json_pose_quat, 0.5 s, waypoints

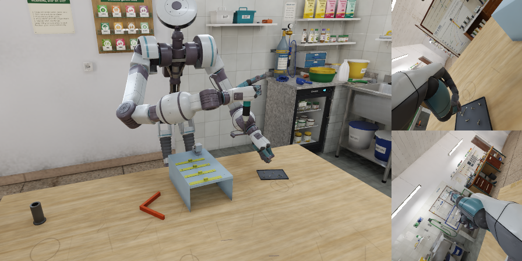R 675 209 478, -54 84 4, 84 54 2, 0, tips 86 116 98, 32 52 87, 7 52 86. L 732 278 93, 29 32 -90, -96 4 -29, 0, tips 24 -49 133, 28 -65 135, 9 -55 81. Base. Camera 1755 -470 752, -88 30 -37, 33 94 -1
{"right": {"position": [0.675, 0.209, 0.478], "rotation": [0.629, -0.327, -0.613, -0.350], "gripper": 0.000, "thumb": [0.086, 0.116, 0.098], "index": [0.032, 0.052, 0.087], "middle": [0.007, 0.052, 0.086]}, "left": {"position": [0.732, 0.278, 0.093], "rotation": [0.222, -0.693, 0.686, 0.013], "gripper": 0.000, "thumb": [0.024, -0.049, 0.133], "index": [0.028, -0.065, 0.135], "middle": [0.009, -0.055, 0.081]}, "base": [0.000, 0.000, 0.000]}

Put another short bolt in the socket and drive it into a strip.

{"right": {"position": [0.675, 0.209, 0.479], "rotation": [0.625, -0.329, -0.616, -0.349], "thumb": [0.083, 0.118, 0.098], "index": [0.032, 0.054, 0.080], "middle": [0.007, 0.054, 0.079]}, "left": {"position": [0.728, 0.234, 0.121], "rotation": [0.386, -0.559, 0.733, 0.040], "thumb": [0.024, -0.052, 0.132], "index": [0.028, -0.062, 0.133]}}
